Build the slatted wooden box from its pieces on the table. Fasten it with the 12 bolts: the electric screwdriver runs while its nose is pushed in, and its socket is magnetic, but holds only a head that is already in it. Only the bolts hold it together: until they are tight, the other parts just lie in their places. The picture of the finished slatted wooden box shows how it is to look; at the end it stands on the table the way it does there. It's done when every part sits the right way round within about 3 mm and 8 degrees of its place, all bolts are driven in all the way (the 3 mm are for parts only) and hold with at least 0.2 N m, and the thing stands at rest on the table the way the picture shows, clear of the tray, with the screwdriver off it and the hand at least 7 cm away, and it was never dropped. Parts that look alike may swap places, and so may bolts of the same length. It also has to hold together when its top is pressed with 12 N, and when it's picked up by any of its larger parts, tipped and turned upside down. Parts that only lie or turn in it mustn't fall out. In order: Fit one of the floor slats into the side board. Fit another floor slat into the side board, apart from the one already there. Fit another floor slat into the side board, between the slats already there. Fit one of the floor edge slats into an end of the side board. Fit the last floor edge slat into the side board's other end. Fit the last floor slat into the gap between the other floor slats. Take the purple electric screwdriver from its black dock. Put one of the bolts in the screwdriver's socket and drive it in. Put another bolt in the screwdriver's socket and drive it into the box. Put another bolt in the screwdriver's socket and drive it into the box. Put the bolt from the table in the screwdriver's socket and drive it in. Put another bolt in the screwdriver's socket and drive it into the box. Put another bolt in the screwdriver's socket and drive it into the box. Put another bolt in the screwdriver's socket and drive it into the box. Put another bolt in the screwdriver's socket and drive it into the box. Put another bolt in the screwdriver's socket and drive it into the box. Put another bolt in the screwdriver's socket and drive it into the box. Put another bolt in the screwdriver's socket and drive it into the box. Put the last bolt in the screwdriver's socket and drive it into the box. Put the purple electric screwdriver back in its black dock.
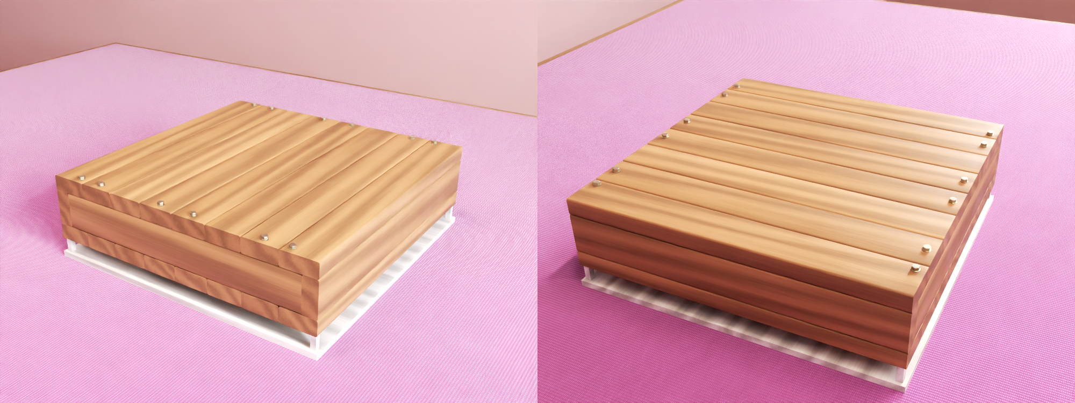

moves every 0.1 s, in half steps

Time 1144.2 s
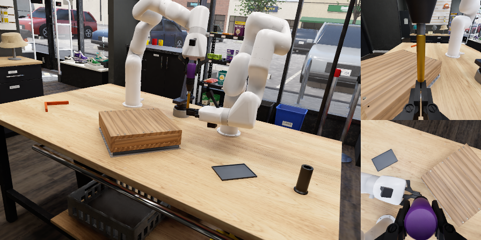C520 R518549539492589456402501519036e459495650 L520594537410509543543500590002e591494556

hold
R501512502
hold
R498508501
R498504501
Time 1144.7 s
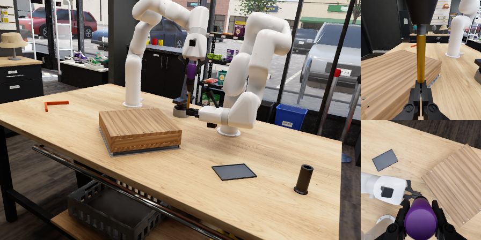C520 R518549539492589456402501519036e458494650 L520594537410509543543500590002e592494556

R498502501 L500498500501500502500
R499500503 L500498500
R498500501
hold
hold
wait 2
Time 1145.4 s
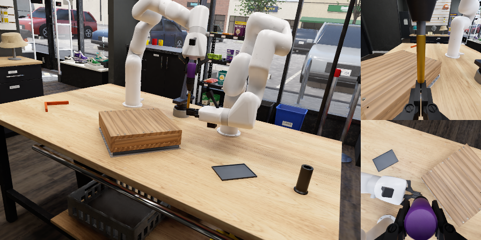C520 R518549539493589456402502519036e458494650 L520594537410508543544500590001e592494556

hold
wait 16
L500498500500500500514
L500498500500500500504
hold
hold
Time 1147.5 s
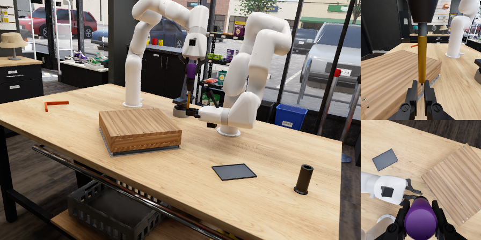C520 R518549539492589456402501519036e458494650 L520594537410509543544500590010e592494556

hold
hold
hold
R500500500 L503498498
R499498498 L509498495501500502504
R497492495 L518496487500500500500
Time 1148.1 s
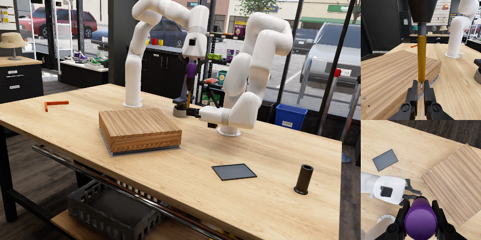C520 R518549539493589456402502519036e458494650 L521594536410508543544500590010e593494556

R493488488501502502500 L524496478495500496505
R491486477499504498500 L531494462489502490500
R484486465499506498500 L537492449486502488507
R476494456500508500500 L540490431478502483500
R471502448498508501500e537518480 L539486422472504477509
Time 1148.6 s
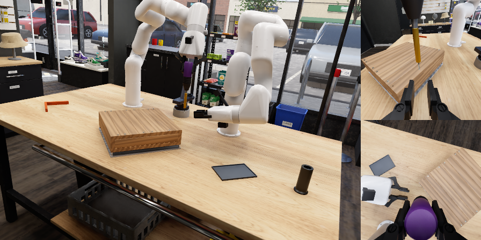C520 R513547531490590457403500525036e463496648 L530592523413524542545508589024e584492560

R469516442498510501500 L539480413467508473500
R471524438497510499500 L538474412465510470508
R474530441499510498500 L540468408464510468500e433502520
R477532451499508498500 L545464409464510468509
R484528465 L551462415467512469500
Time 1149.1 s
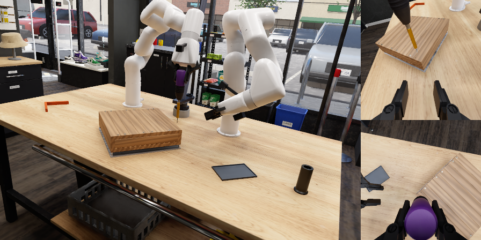C520 R506555517486590458405501532036e471503640 L541584500428559535556520580045e566491566

R491524477498504501500 L553456418466514467509
R495518489 L554452423468514466500
R501512497 L555448425469516465505e479504504
L557446432470516467500
R498500501 L562442436471518464500
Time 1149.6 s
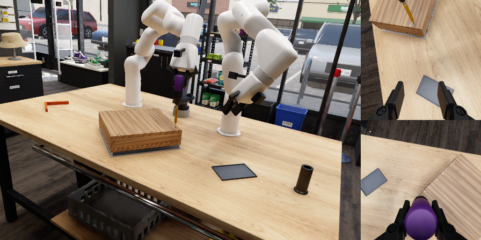C520 R505559514485589458406501534036e473504638 L556571481454586522573522565056e561492567

L571442447473518463500
L573436455473520463500e473506505
L572440468475520463500
L570450481478518464505
L565460491481516469500
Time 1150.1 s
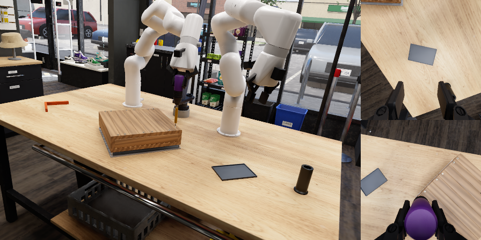C520 R505559514485590458406500534036e473504638 L575556472487599506587508548058e554494569

L557466498486514473500
L543476502490510480497e470510512
L525484503494508487500
L514494503496504493500
L508498502498500497500
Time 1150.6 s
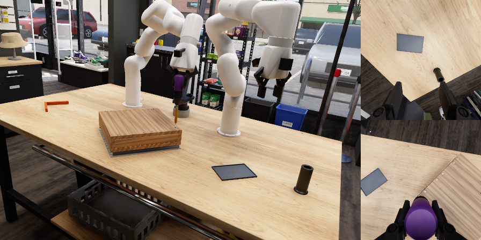C520 R505559514485589458406501534036e473504638 L583552472500600500591500541061e548496572

hold
L500500500
hold
hold
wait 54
R501500502
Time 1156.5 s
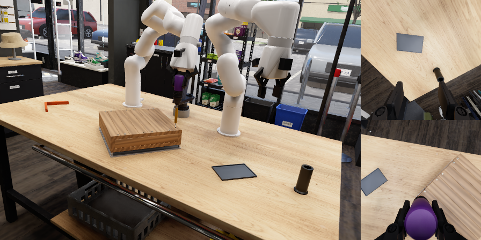C520 R505559514485590458406501534036e473504638 L583552472500600500591500541058e548496573

R501504502
R502510503
R501510502
R501508502
R500504500
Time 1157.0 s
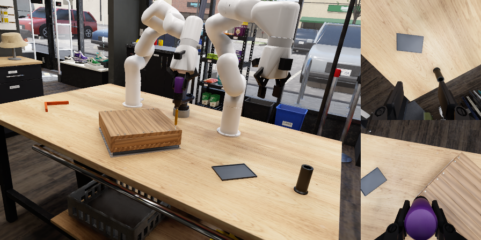C520 R506561515485589458406501534036e473504638 L583552472500600500591500541058e548496573

R499502498
R499500498
R498498497
hold
hold
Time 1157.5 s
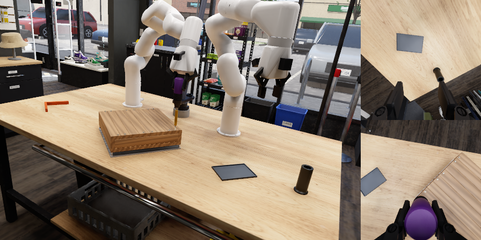C520 R505561514486590458406501534036e473504638 L583552472500600500591500541058e548496573

R497500499
hold
R500500500
R501500502e508504505
hold
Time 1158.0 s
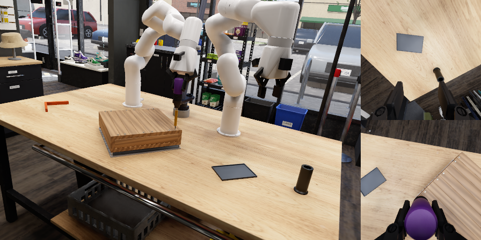C520 R505562514486590458406501534036e474505638 L583552472500600500591500541058e548496573

R501500502
R503498501
hold
hold
hold
hold
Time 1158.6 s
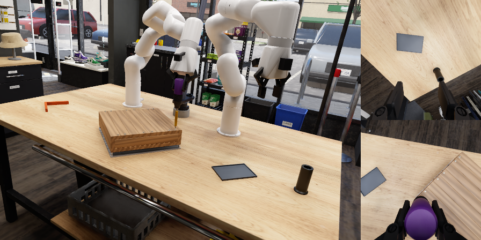C520 R506562515485589458406500534036e474505638 L583552472500600500591500541058e548496573

hold
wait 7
R500502500
R500506500
R500512500
R500514500
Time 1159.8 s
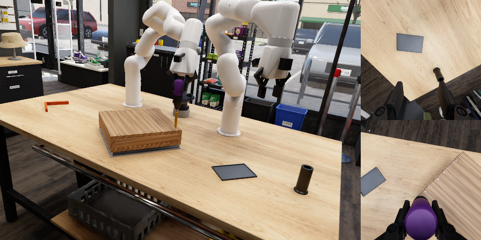C520 R506564514485590458406500534036e475505638 L583552472500600500591500541058e548496573

R500516500
R500514500
R501512502
R501516502
R501514502
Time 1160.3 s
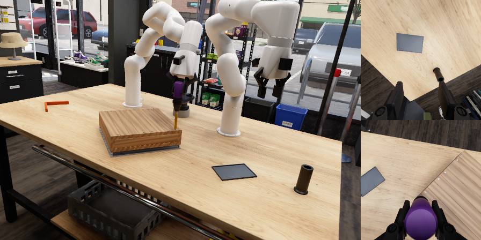C520 R506566514485589458406500534036e475505638 L583552472500600500591500541058e548496573

R501514502
hold
hold
R501514502
hold
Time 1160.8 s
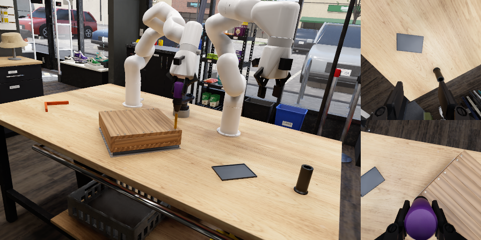C520 R506566514485589458406500534036e475505638 L583552472500600500591500541058e548496573

hold
hold
R501514502
hold
hold
